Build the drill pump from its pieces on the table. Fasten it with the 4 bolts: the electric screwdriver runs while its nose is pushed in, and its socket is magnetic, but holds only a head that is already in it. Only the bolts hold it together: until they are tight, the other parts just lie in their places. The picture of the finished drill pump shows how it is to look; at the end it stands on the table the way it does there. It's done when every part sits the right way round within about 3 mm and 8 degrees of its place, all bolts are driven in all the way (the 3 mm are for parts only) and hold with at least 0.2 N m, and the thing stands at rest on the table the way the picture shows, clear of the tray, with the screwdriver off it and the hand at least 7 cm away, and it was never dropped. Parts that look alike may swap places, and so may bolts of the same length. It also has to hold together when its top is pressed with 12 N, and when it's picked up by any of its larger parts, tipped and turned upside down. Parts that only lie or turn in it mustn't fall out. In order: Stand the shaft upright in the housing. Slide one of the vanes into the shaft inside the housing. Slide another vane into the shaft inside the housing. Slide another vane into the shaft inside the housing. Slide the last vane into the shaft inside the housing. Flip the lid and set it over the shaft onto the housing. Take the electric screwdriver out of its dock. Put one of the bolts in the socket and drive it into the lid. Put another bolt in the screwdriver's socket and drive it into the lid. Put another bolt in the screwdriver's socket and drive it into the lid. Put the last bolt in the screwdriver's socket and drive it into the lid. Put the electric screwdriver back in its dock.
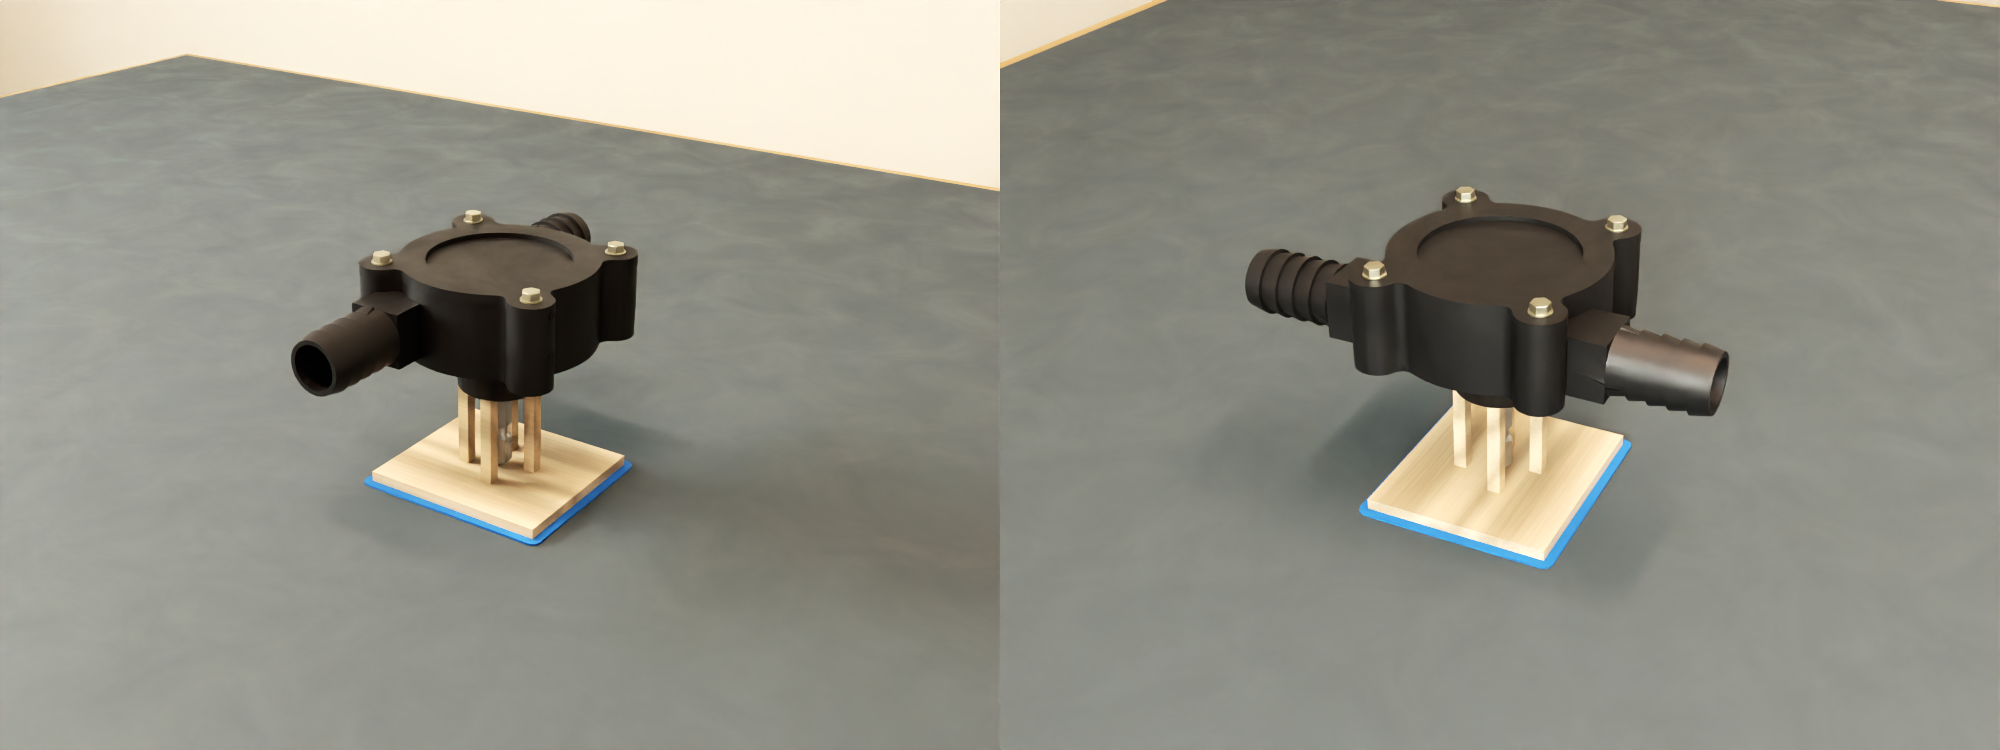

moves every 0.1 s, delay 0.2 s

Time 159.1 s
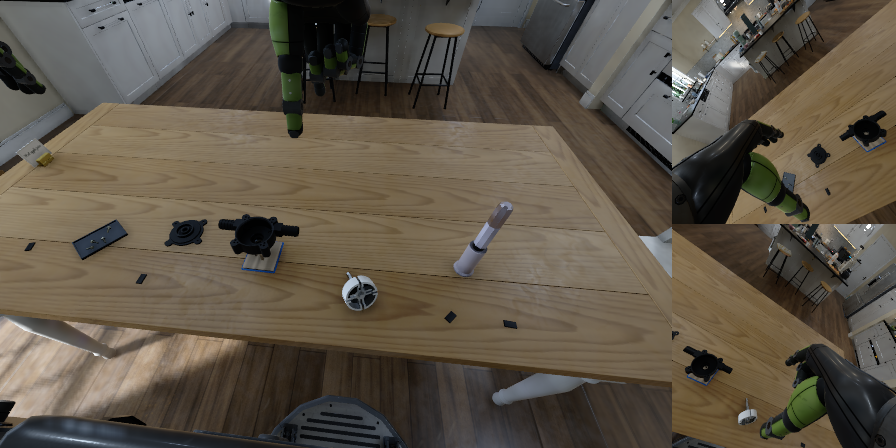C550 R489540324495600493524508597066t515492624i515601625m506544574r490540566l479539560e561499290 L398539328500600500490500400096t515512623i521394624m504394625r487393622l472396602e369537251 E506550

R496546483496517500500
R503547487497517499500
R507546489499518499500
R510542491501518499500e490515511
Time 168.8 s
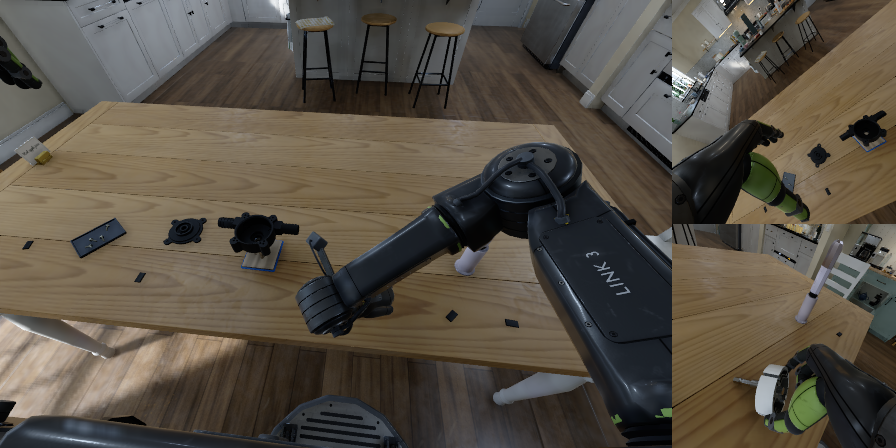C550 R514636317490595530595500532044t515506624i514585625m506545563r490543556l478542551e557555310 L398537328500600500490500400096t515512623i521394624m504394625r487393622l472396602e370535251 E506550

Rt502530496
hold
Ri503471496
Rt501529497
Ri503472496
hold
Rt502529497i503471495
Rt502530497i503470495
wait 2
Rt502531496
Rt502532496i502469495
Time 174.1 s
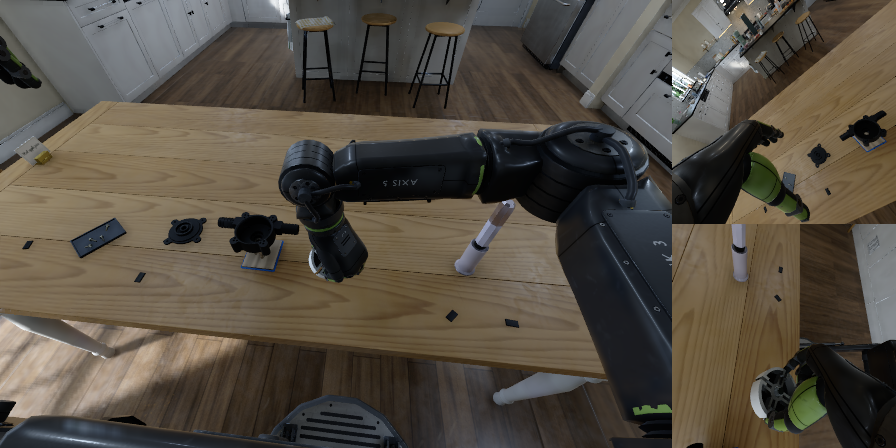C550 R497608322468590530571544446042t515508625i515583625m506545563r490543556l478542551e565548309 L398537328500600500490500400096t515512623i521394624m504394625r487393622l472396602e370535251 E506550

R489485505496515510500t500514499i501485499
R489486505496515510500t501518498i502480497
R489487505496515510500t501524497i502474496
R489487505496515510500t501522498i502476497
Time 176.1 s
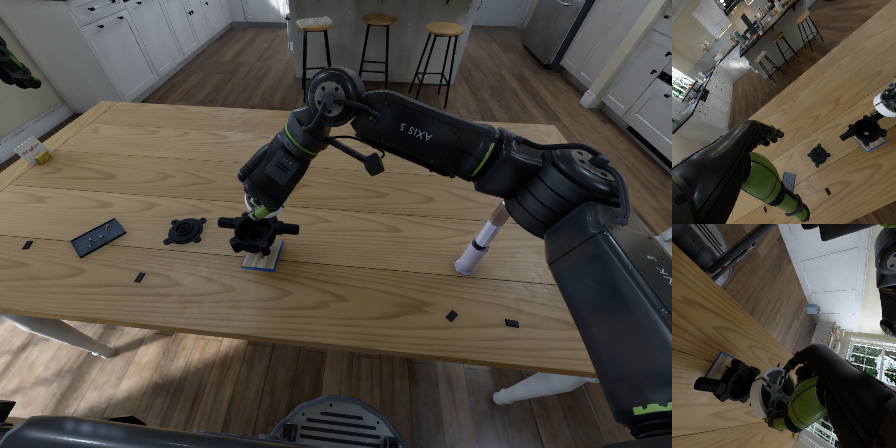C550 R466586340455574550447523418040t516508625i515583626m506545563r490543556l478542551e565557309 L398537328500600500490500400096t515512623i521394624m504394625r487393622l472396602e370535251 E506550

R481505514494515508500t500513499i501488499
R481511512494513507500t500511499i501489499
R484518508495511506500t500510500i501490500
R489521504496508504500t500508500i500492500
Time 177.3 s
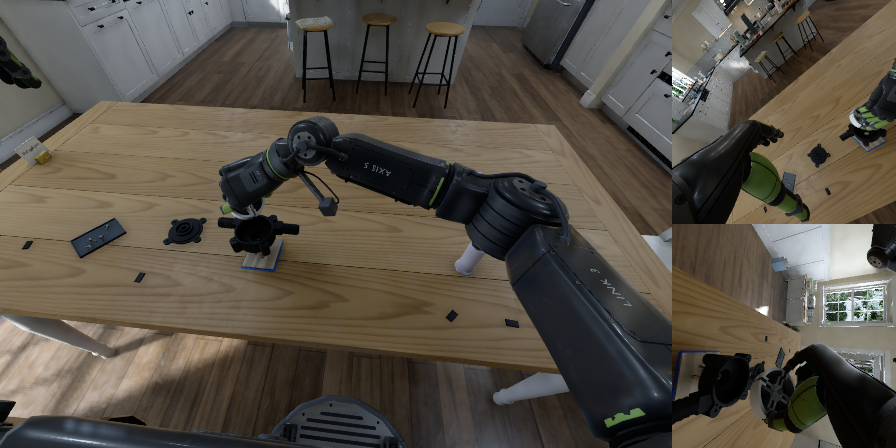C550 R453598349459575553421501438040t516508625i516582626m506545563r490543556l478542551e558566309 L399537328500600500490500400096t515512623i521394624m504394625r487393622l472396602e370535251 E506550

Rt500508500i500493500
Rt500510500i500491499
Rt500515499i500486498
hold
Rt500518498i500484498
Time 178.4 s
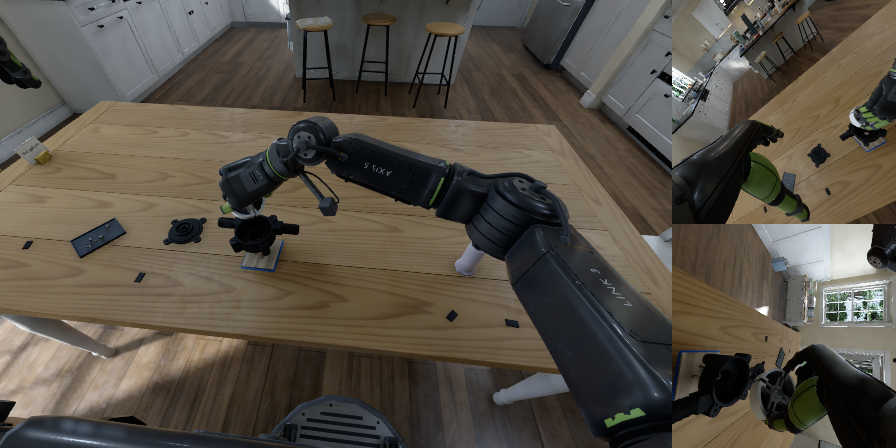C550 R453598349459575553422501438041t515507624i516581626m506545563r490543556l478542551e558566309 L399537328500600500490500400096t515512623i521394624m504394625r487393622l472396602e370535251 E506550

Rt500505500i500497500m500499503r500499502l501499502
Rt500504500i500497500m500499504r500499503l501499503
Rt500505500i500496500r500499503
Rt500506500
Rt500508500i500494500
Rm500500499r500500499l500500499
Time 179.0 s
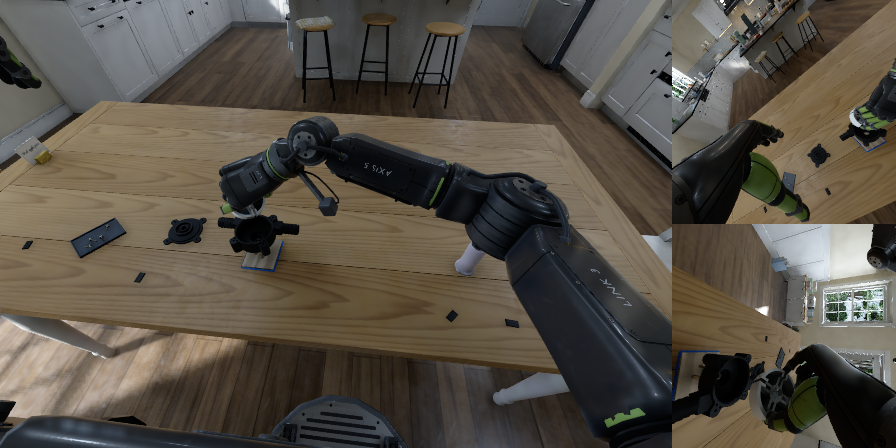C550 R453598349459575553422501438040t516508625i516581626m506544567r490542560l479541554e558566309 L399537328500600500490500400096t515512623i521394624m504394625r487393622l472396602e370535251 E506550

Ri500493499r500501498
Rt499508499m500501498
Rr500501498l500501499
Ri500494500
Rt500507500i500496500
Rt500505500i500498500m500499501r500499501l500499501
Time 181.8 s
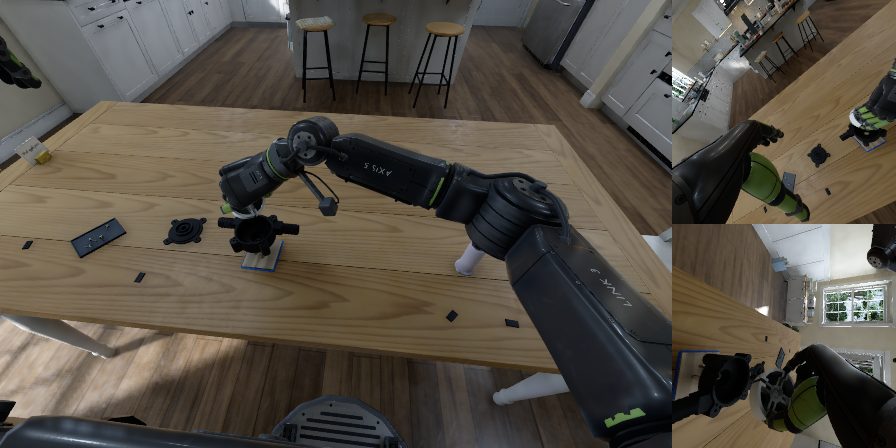C550 R453598349459575553422501438040t516508625i515581626m506544567r490541560l479540555e558566309 L399537328500600500490500400096t515512623i521394624m504394625r487393622l472396602e370535251 E506550

R499498500492500495500e486485502
R499499500489500493500e479481502
R498498500488500491500
R498499501487500490500e466483498
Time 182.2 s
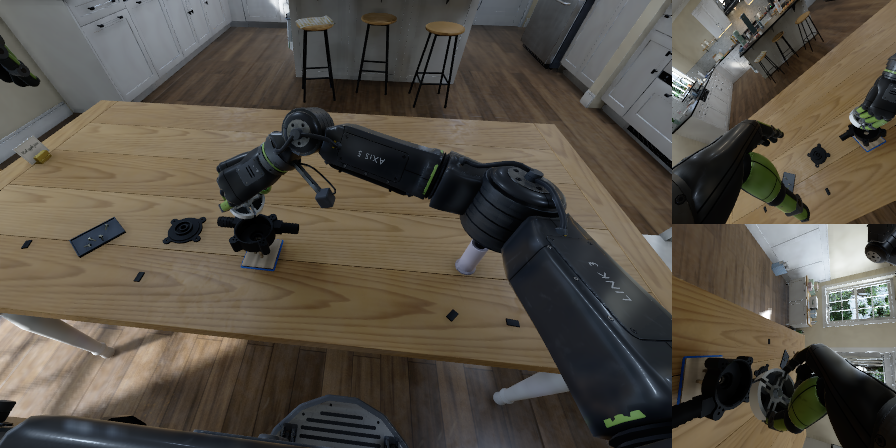C550 R452598349465583544422500438040t516507625i515581626m506544567r490541560l479540555e552561310 L399537328500600500490500400096t515512623i521394624m504394625r487393622l472396602e370535251 E506550

R498498501486500490500
R498498502486500490500
R499500500487499491500
R500497498491500494500e463488489
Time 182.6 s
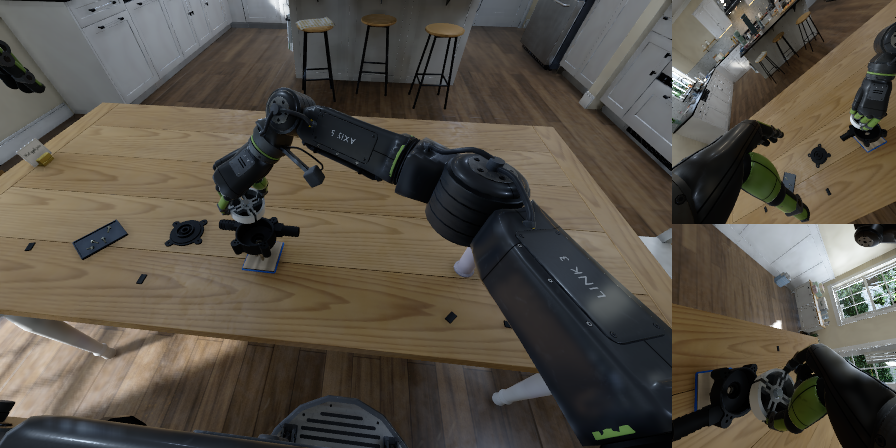C550 R452601349478594525422499438040t515507625i515581626m506544567r490541560l479540555e537557307 L399539328500600500490500400096t515512623i521394624m504394625r487393622l472396602e370537251 E506550

hold
R503498499t500505500
R503500498500500500500
hold
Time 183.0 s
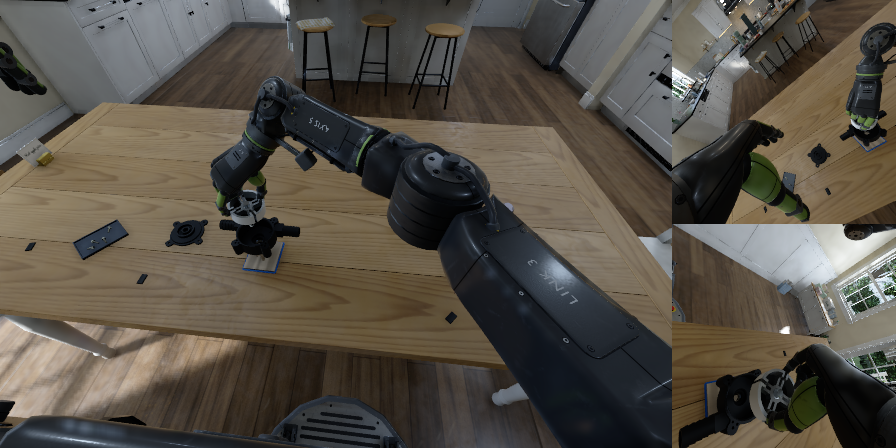C550 R452601349484597517422498438040t515507625i515581626m506544567r490541560l479540555e529554305 L399539328500600500490500400096t515512623i521394624m504394625r487393622l472396602e370537251 E506550

hold
Rt500506500
Ri500496500l500500499
Rm500500499
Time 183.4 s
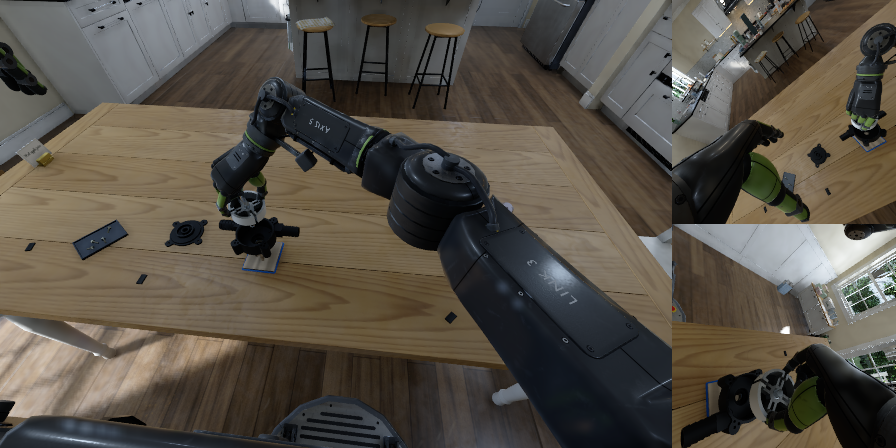C550 R452601349484597517422498438040t515507625i515581626m506544567r490541560l479540555e528554305 L399539328500600500490500400096t515512623i521394624m504394625r487393622l472396602e370537251 E506550

R502497498t500506500i500495500
R502495499t500507500r499500499
R501492499i500494499m500500499
R501492498r500501499l500501499
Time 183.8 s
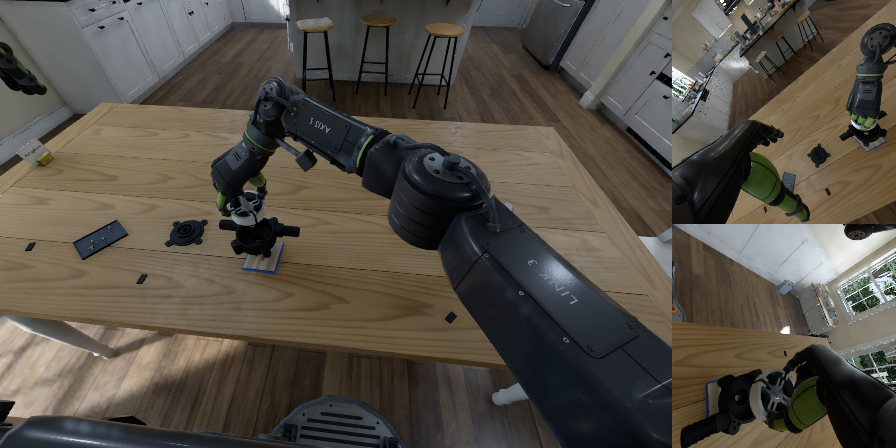C550 R452601349484597517422498438040t515508625i515581626m506544567r490541559l478540554e528554305 L399539328500600500490500400096t515512623i521394624m504394625r487393622l472396602e370537251 E506550

R501494497m500501499r500501499
hold
R502497498i500495500
Rt500506500i500496500
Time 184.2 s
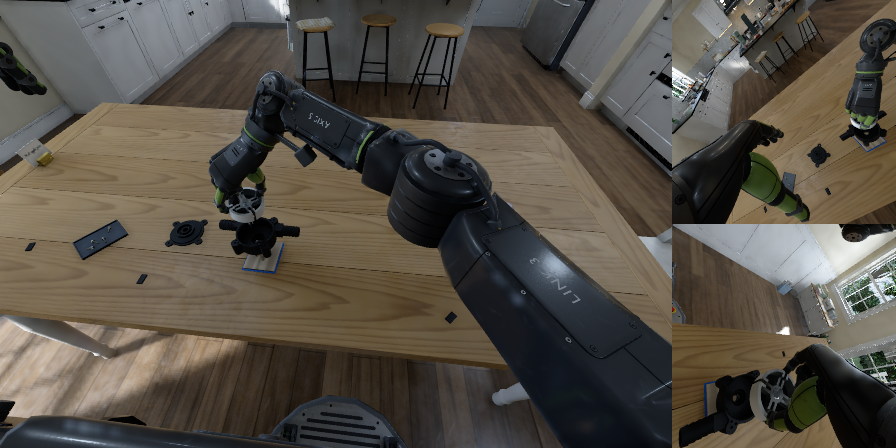C550 R452599349484597517422498438040t515508625i515581625m506545565r490542558l478541553e528553305 L399539328500600500490500400096t515512623i521394624m504394625r487393622l472396602e370537251 E506550

Rm500500501
Rr500500501l501499501
Rt501507500i501495500
Ri501494500m500500499r500500499
Rr500500499l500501499
Rt500508499i500493499
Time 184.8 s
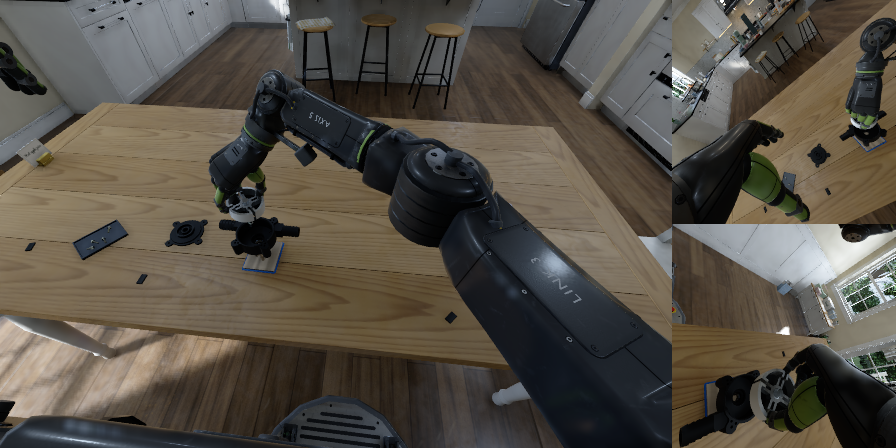C550 R452599349484597517422498438040t515508625i515581626m506545566r490542559l479540554e528553305 L399539328500600500490500400096t515512623i521394624m504394625r487393622l472396602e370537251 E506550

Rm500500499r500500499
Rl500500499
Rt500507500i500495500
Rt500506500i500497500m500500501l501500500
Rt500504500i500498500m500499502r500500501l501499502
Ri500498500m500499503r500499503
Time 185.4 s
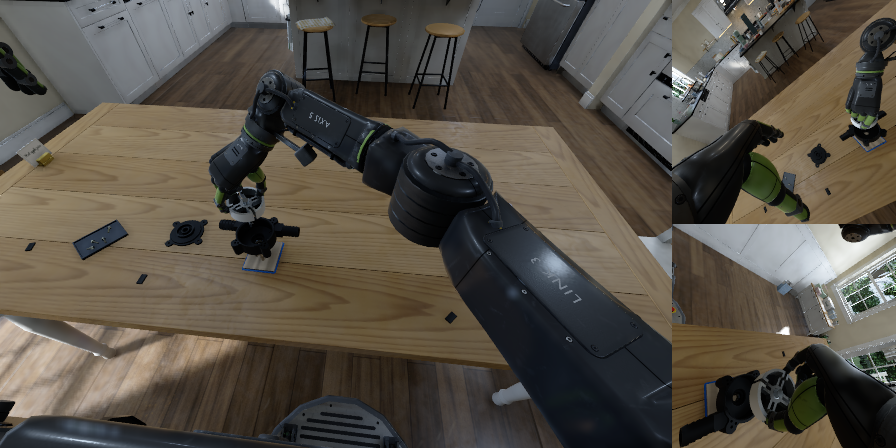C550 R452599349484597517422498438040t515507624i515581625m506545565r490542557l479541552e528553305 L399539328500600500490500400096t515512623i521394624m504394625r487393622l472396602e370537251 E506550

Rt500503500i500499500m500499503r500499503l500499503
Rm500500503r500499503
Rt500502500m500500503l500500502
Rt500504500r500500502
Rt500505500i500497500r500500501
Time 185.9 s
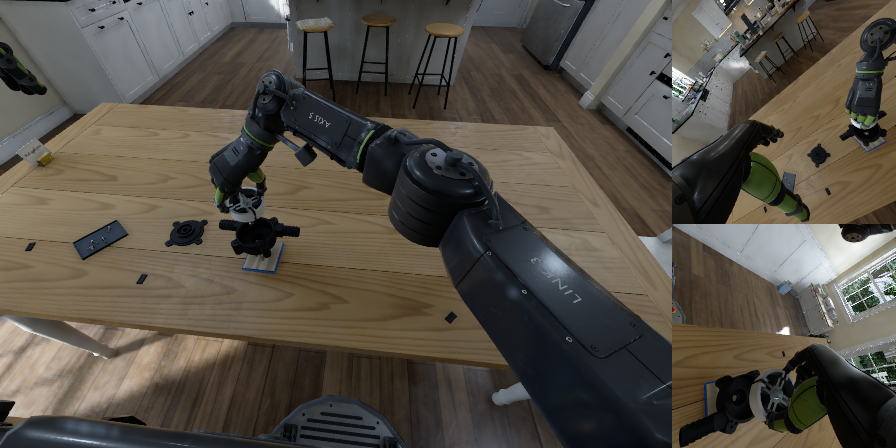C550 R452599349484597517422498438040t515507625i515581625m506544570r490541562l479540556e528553305 L399539328500600500490500400096t515512623i521394624m504394625r487393622l472396602e370537251 E506550

Rt500506500i500496500m500500499r500500499
Rm500500498l500500499
Rr500501498
Rm500500498
Rl500500499
Rt500505500i500497500
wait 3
Rt500506500i501496500
Rr500500499
Ri500495500
Rt500507500m500501499l500501499
Ri500494500r500500499
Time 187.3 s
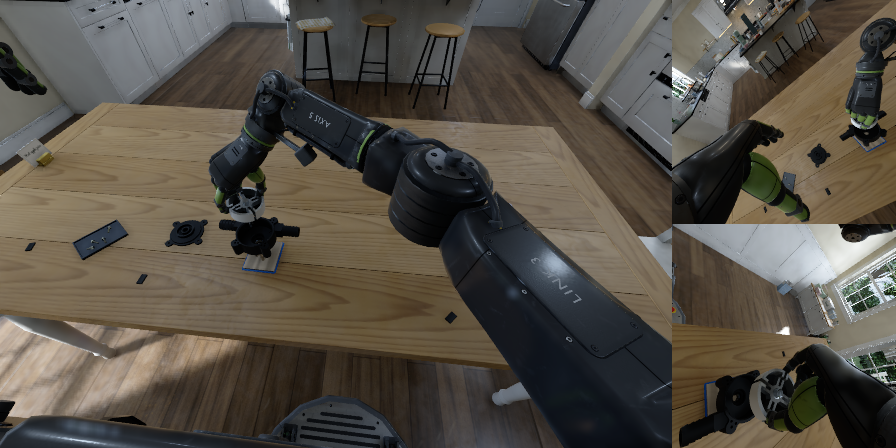C550 R452599349484597517422498438040t515508625i516581626m506544567r490542560l478540554e528553305 L399539328500600500490500400096t515512623i521394624m504394625r487393622l472396602e370537251 E506550

Rm500500498
Rl501500499
Rm500500499r500500499
hold
hold
Rr500501499
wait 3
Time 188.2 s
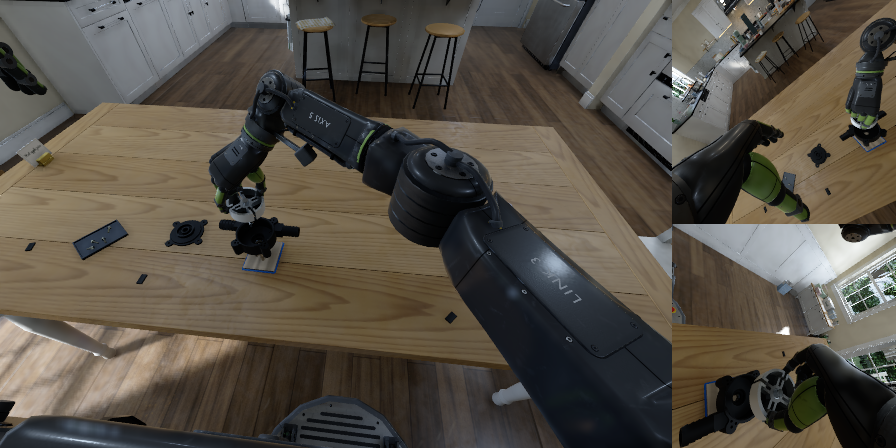C550 R452599349484597517422498438040t515508625i515581626m506544565r490543558l479541553e528553305 L399539328500600500490500400096t515512623i521394624m504394625r487393622l472396602e370537251 E506550

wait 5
Rm500500499
hold
R501498497500500499500e495495498
hold
R501498498500500500500
R502500498
hold
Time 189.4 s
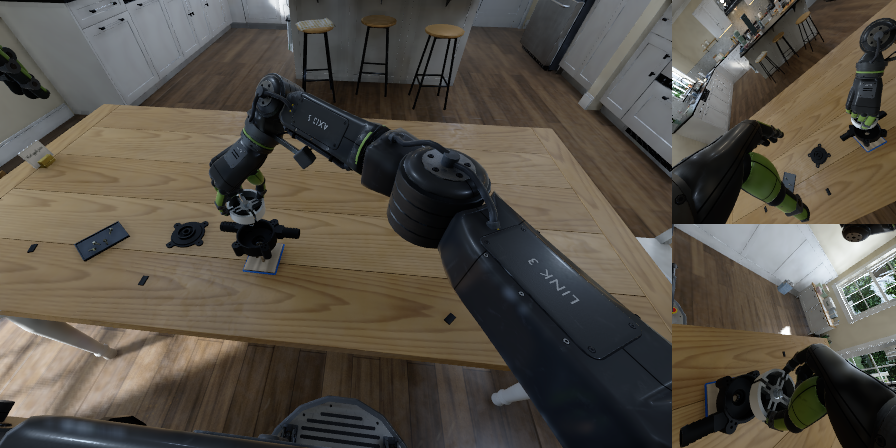C550 R452600349485597517421498438040t515508625i515581626m506544564r490543558l479541553e528553305 L399541328500600500490500400096t515512623i521394624m504394625r487393622l472396602e369539251 E506550

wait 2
R501495498
R501493498
R501492497
R501494497
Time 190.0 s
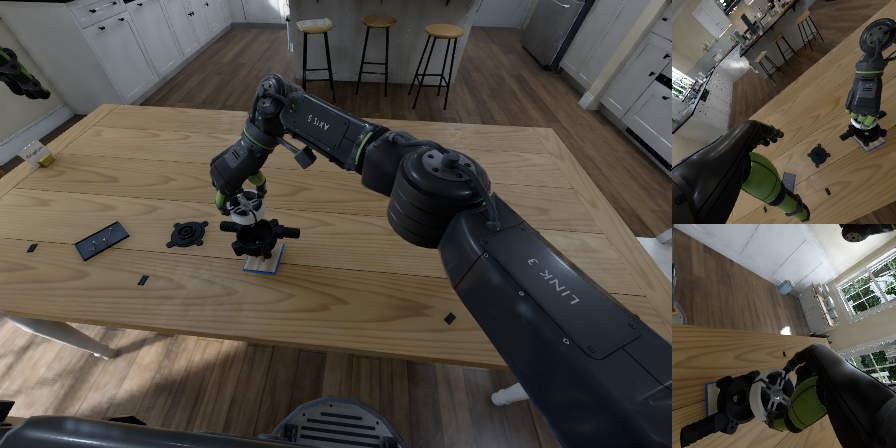C550 R452599349484597517422498438040t515508625i515581626m506544564r490543558l479541553e528552305 L399541328500600500490500400096t515512623i521394624m504394625r487393622l472396602e369539251 E506550

R501496498
hold
hold
hold
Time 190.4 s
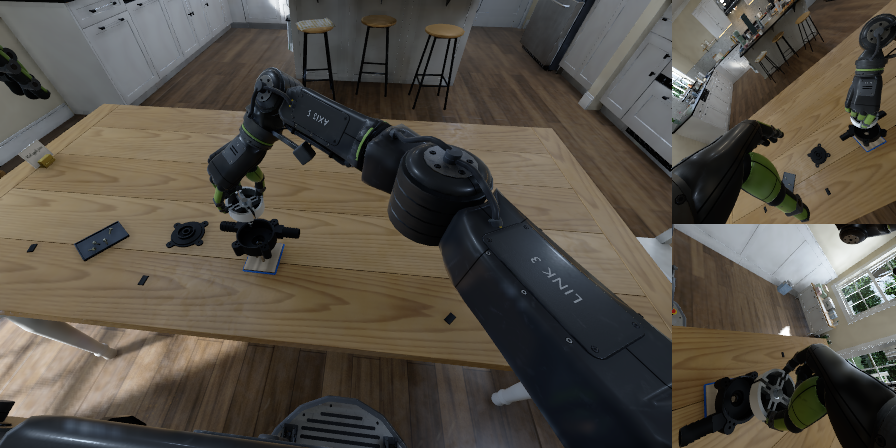C550 R452598349484597517422498438040t515508625i515581626m506544564r490543558l479541553e528552305 L399541328500600500490500400096t515512623i521394624m504394625r487393622l472396602e369539251 E506550

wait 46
R502498497
hold
hold
hold
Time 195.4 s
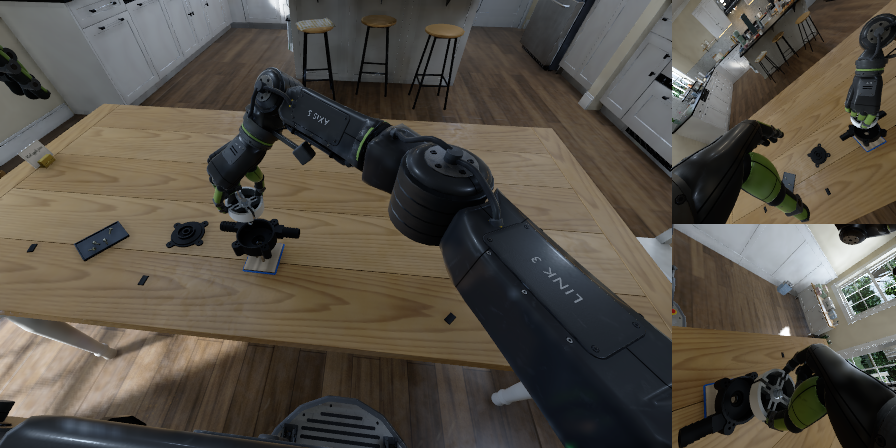C550 R452598348484597517422498438040t515508625i515581626m506544564r490543558l479541553e528552305 L399541328500600500490500400096t515512623i521394624m504394625r487393622l472396602e369539251 E506550

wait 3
R502496498
R502493498e494493498
R502492499
R502492499
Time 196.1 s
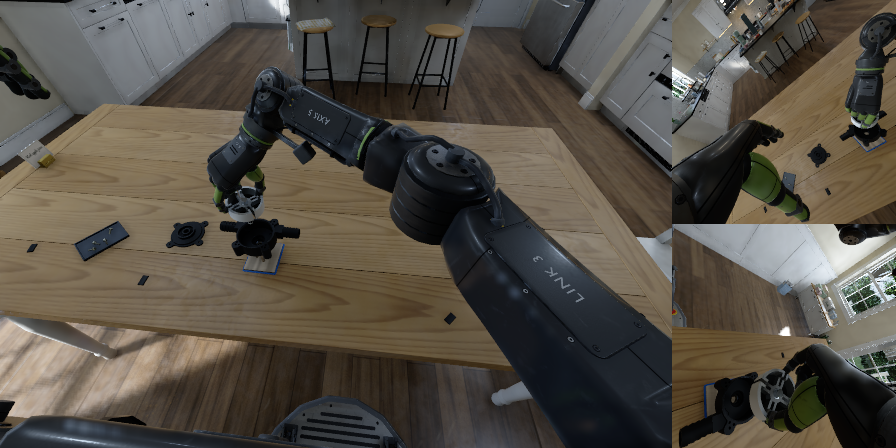C550 R452596348484597517422498438040t515508625i515581626m506544564r490543558l479541553e528549305 L399540328500600500490500400096t515512623i521394624m504394625r487393622l472396602e370538251 E506550

hold
hold
R501499498
hold
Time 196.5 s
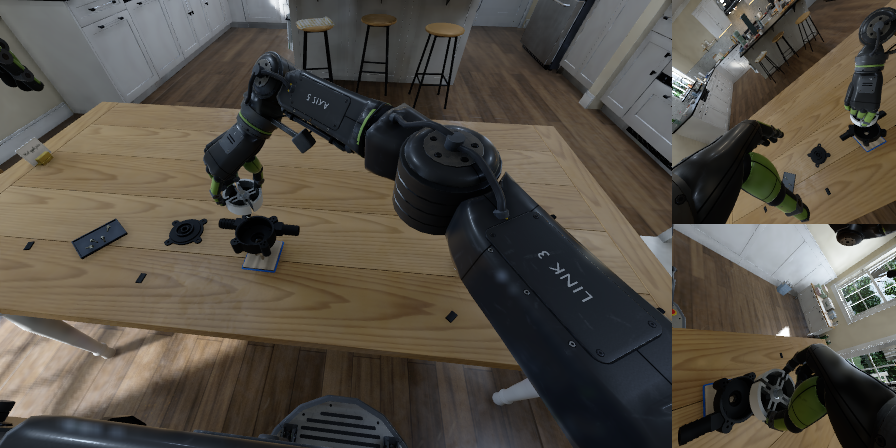C550 R452593349484597517422498438040t515508625i515581626m506544564r490543558l479541553e528547305 L399538328500600500490500400096t515512623i521394624m504394625r487393622l472396602e370536251 E506550

hold
hold
R502498498
hold
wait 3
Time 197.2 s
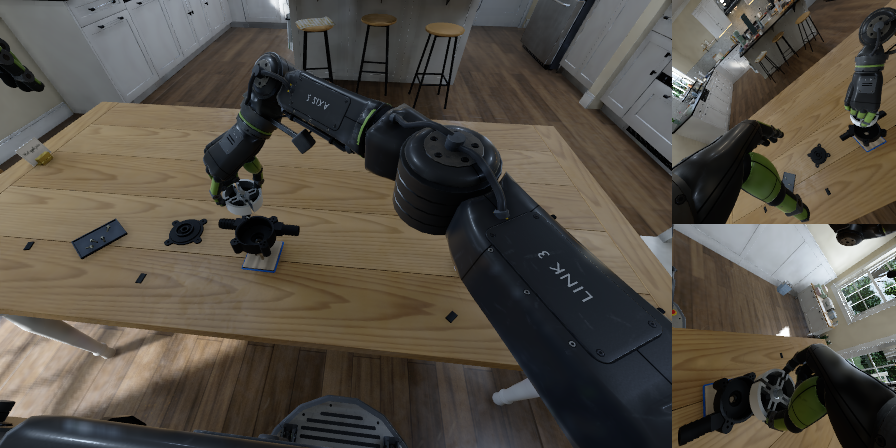C550 R452593348484597517422498438040t515508625i515581626m506544564r490543558l479541553e528547305 L399538328500600500490500400096t515512623i521394624m504394625r487393622l472396602e370536251 E506550

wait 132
R502498498
R503498498 B500501500
R504498498 B500502500
R505498498 B500504500
R505499498e502504501 B500505500
R506499498 B500506500
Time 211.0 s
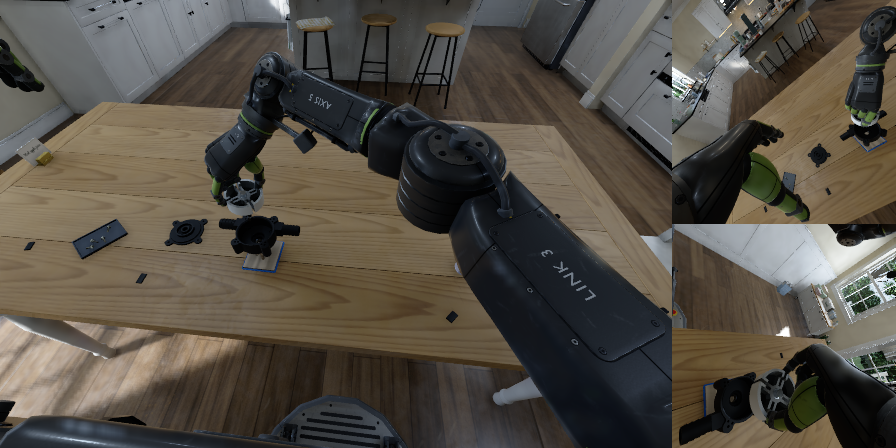C550 R453593348484597517422498438040t515508625i515581626m506544564r490543558l479541553e529547305 L399538328500600500490500400096t515512623i521394624m504394625r487393622l472396602e370536251 E506550

R508498497499500500500 B500507500
R510496498 B500508500
R511499498 B499508500
R512499498 B499509500
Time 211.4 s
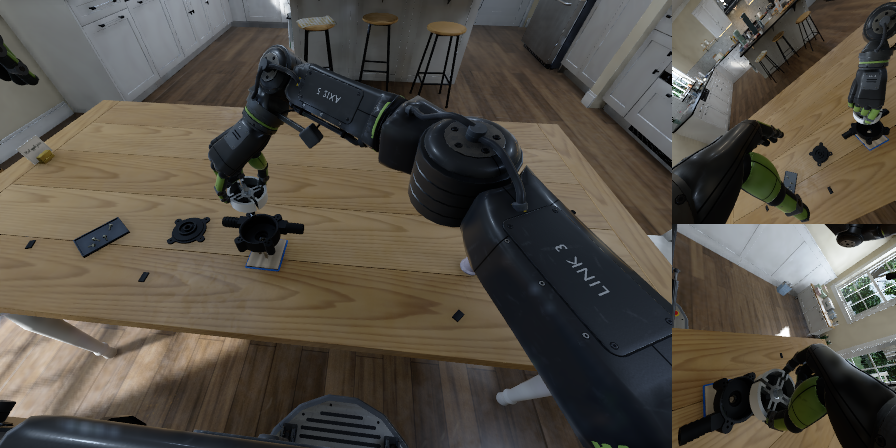C550 R456591348484597516422498438040t515508625i515581626m506544564r490543558l479541553e533545306 L399536328500600500490500400096t515512623i521394624m504394625r487393622l472396602e370534251 E506550

R512499497 B500511500
R512498497 B500512500
R513499498 B500512500
R515498497 B500513500
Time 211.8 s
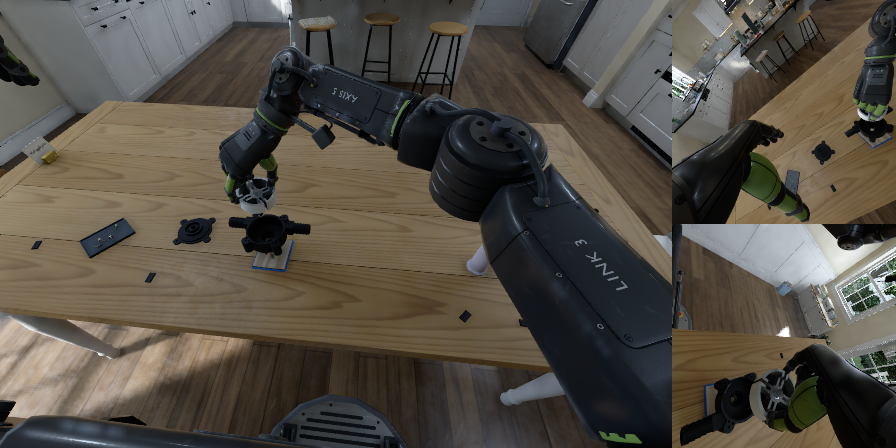C550 R460591348484597516422498438040t515508625i515581626m506544564r490543558l479541553e540545308 L399536328500600500490500400096t515512623i521394624m504394625r487393622l472396602e370534251 E506550

R516498497 B500514500
R516498498 B499515500
R516498497 B499515500
R516498497m500500501 B500515500
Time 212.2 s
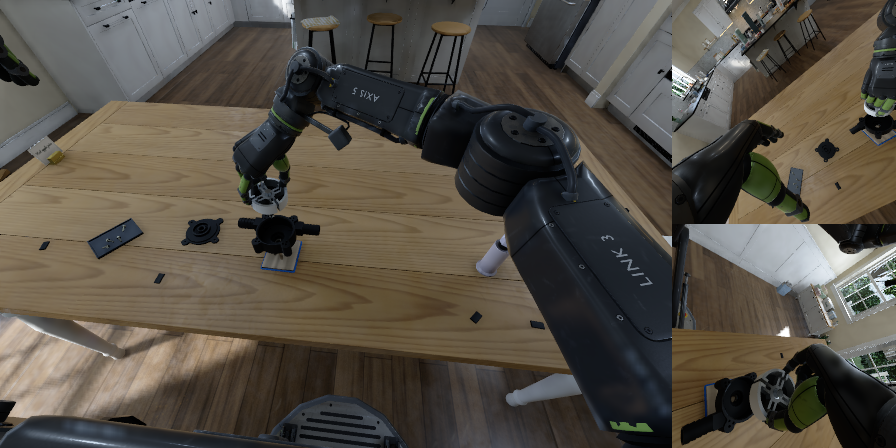C550 R467591347484597516421498438040t515508625i515581626m506544564r490543558l479541553e548544309 L399536328500600500490500400096t515512623i521394624m504394625r487393622l472396602e370534250 E506550

R517498497 B500516500
R518499498 B499516500
R519499498 B499517500
R518498497e517503500 B500517500
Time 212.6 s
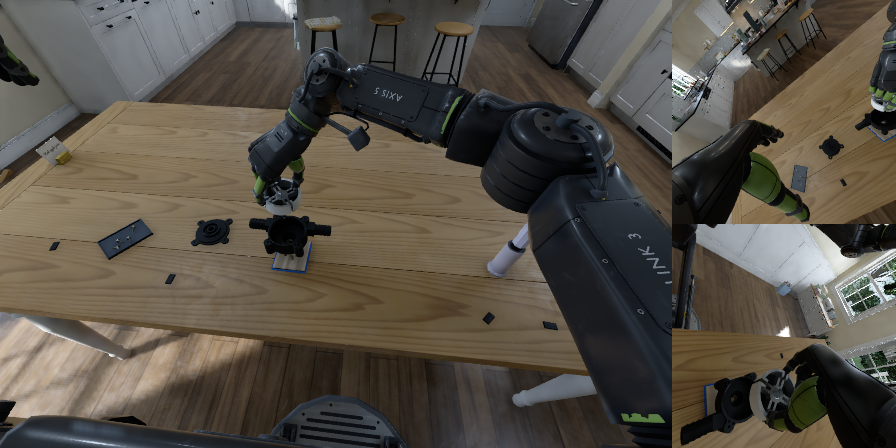C550 R474591347484597516422498438040t515508625i515581626m506544565r490543558l479541553e556544309 L399536328500600500490500400096t515512623i521394624m504394625r487393622l472396602e370534250 E506550

R518498497 B500517500
R518499498 B500517500
R519501497 B499517500
R518498497 B499517500
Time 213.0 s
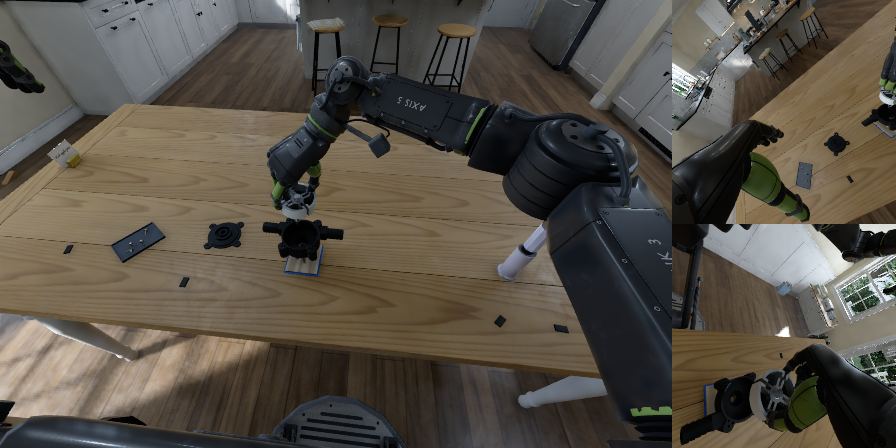C550 R481594346484597516421498438040t515508625i515581626m506544565r490543558l479541553e564548309 L398539328500600500490500400096t515512623i521394624m504394625r487393622l472396602e369537251 E506550

R519497496 B500517500
R518498497 B500516500
R517499498i500495499 B500516500
R517499498 B499516500
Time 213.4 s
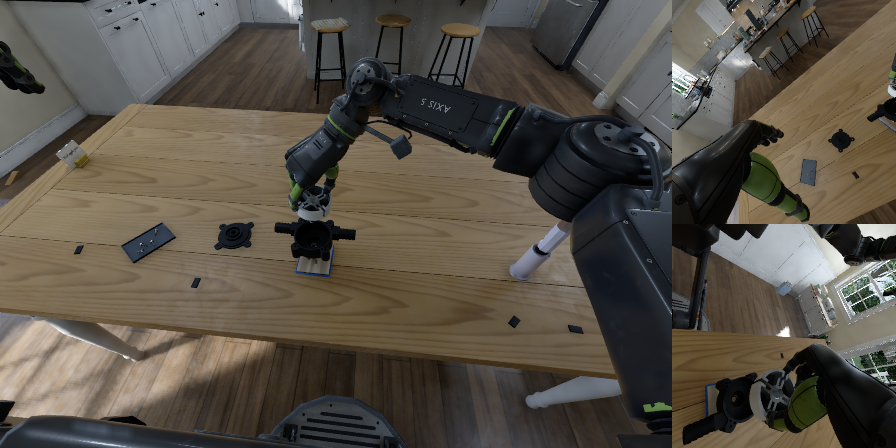C550 R489593346484597516422498438040t515508625i515581626m506544565r490543558l479541553e571547309 L398539328500600500490500400096t515512623i521394624m504394625r487393622l472396602e370537251 E506550

R517498498 B499515500
R516498497 B500515500
R516498497t500506500i500496500r500500501 B500514500
R515499498m500500501 B500514500
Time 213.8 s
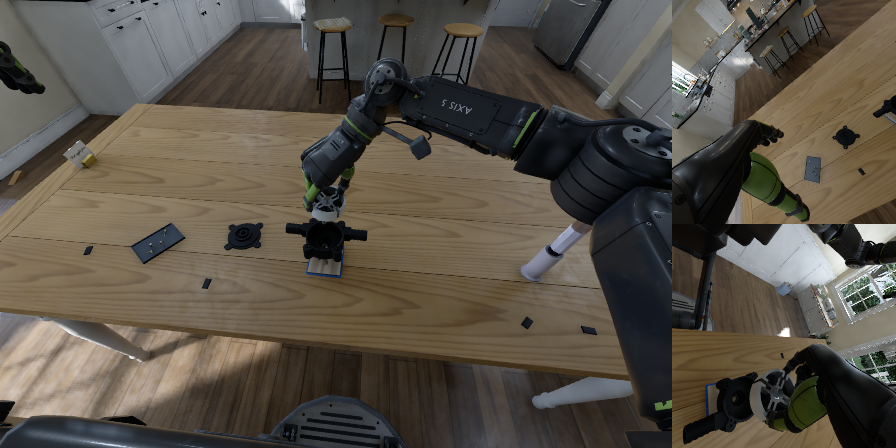C550 R496593345484597516422498438040t515508625i515581625m506544565r490543558l479541553e577548307 L398539328500600500490500400096t515512623i521394624m504394625r487393622l472396602e369537251 E506550

R514499498r500499501l500500501 B500513500
R513498498 B500512500
R512498498t500507500i500494500 B499511500
R512498498m500500499r499500499 B499510500
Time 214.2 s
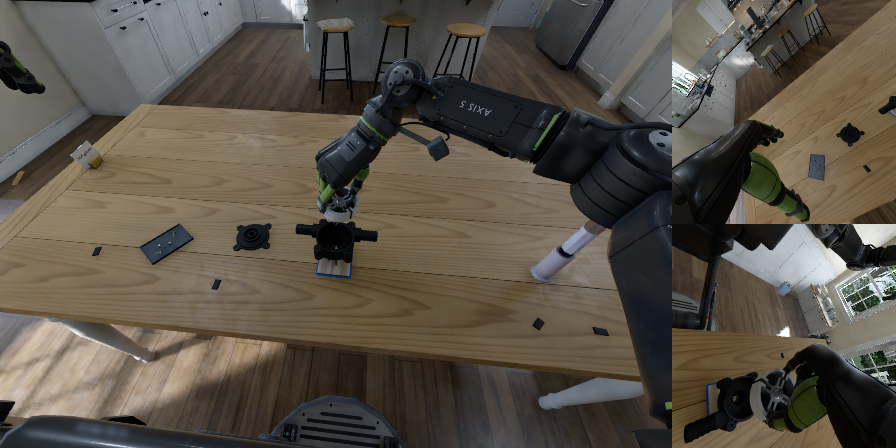C550 R502593345484597516422498438040t515508625i515581625m506544566r490542559l479541553e582548305 L398539328500600500490500400096t515512623i521394624m504394625r487393622l472396602e369537251 E506550

R511498497l500500499 B500509500
R509498497t500508499r500501499 B500508500
R508499499i501493499m500500499r500501499 B500508499
R507499499r500501499l500501499 B500507499
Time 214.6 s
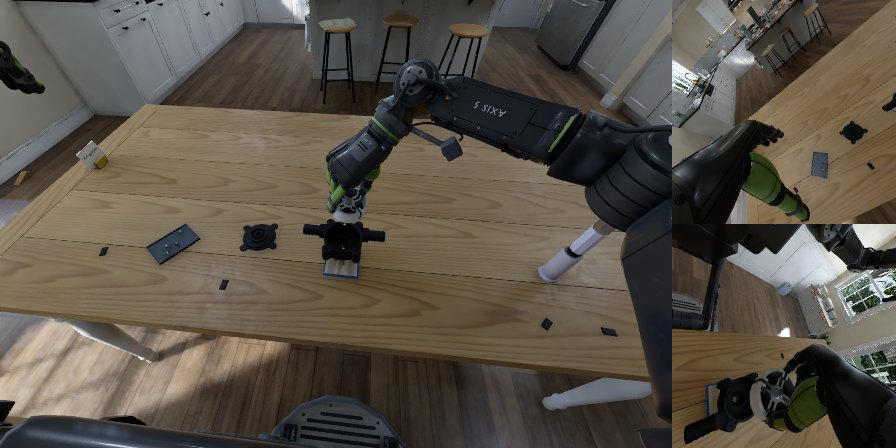C550 R506593344484597516422498438040t515508625i515581626m506544565r490542558l478541553e585548304 L398539328500600500490500400096t515512623i521394624m504394625r487393622l472396602e369537251 E506550

R506498498t500507500i501494500 B500505500
R505498498t500505500i500497500l501500500 B500504501
R504498499t500504500i500498500m500500502r500499502l501499501
R503499499t500503500i500498500m500500503r500499503l501499502 B500502500
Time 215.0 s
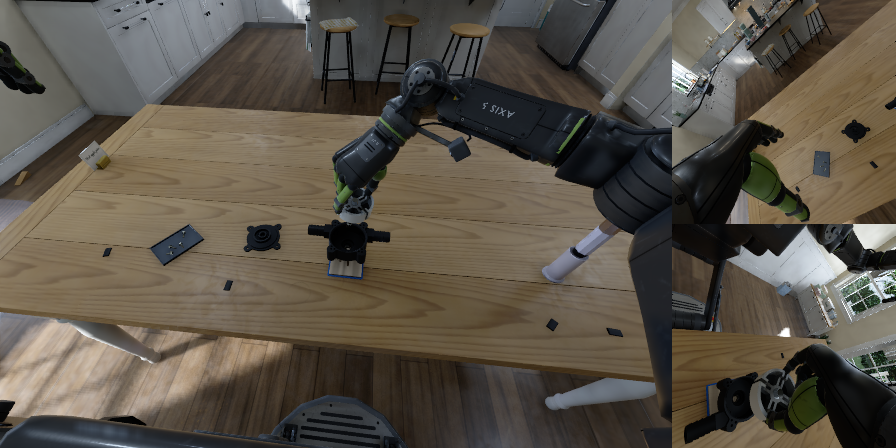C550 R508593344485598516422498438040t515508624i515581626m506544565r490543557l478542552e587548303 L398539328500600500490500400096t515512623i521394624m504394625r487393622l472396602e369537251 E506550

Rt500502500i500499500m500499504r500499503l500499503
Rm500499504r500499503l500499503
Rt500503500
Rt500504500i500497500
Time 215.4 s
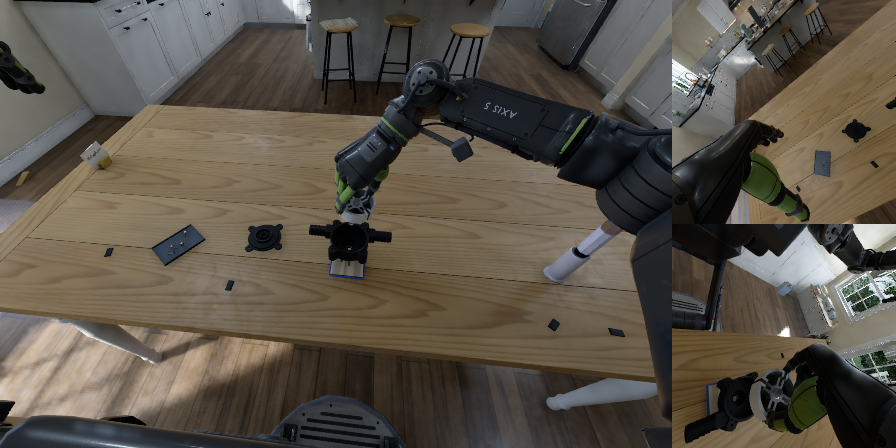C550 R509594344484598516422498438040t515507624i515582625m506543569r490541561l478540555e587548303 L398539328500600500490500400096t515512623i521394624m504394625r487393622l472396602e369537251 E506550

Rt500505500i500496500m500501499
Rr500500499l500500499
hold
Rt500504500i500497500m500500499
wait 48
R500499499499500499500
R498501499497500497500
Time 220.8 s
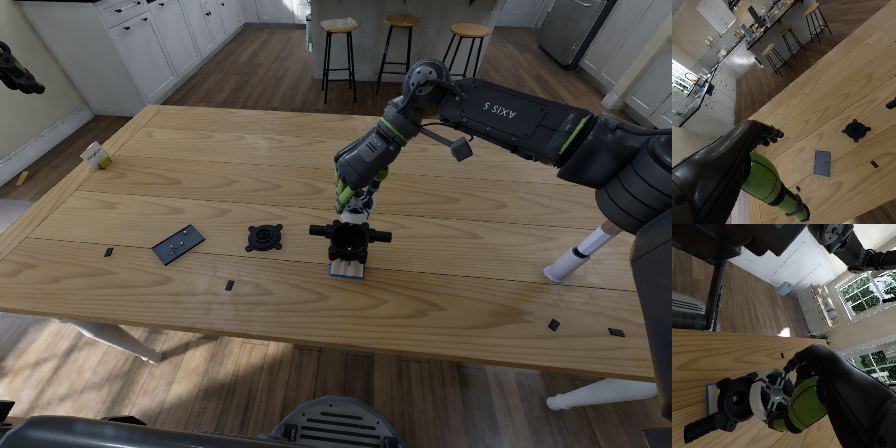C550 R508594344484598516422498438040t515508625i515581626m506544568r490541561l478540555e587548303 L398539328500600500490500400096t515512623i521394624m504394625r487393622l472396602e369537251 E506550

R496503500496499496500
R495506501495499495500
R496508500495499494500
R497508500496500496500
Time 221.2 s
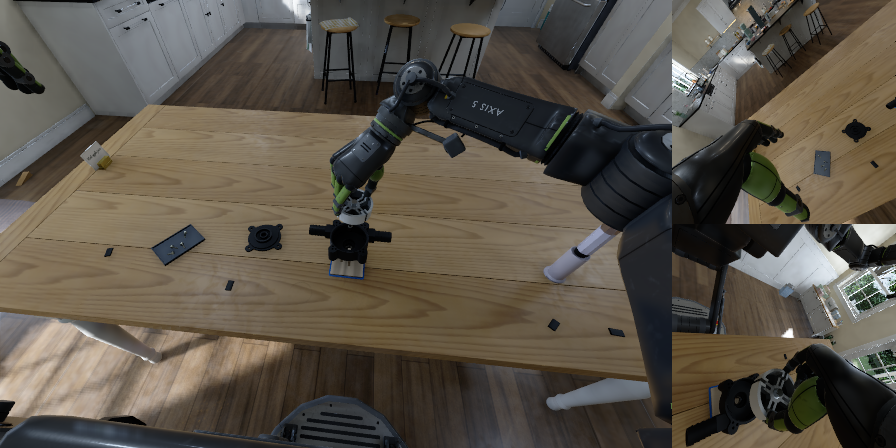C550 R507596345490599510422498437040t515508625i515581626m506544568r490541561l478540555e581548306 L398539328500600500490500400096t515512623i521394624m504394625r487393622l472396602e369537251 E506550

R498509499497500498500
R500510499499500499500
R501507499
R502502499
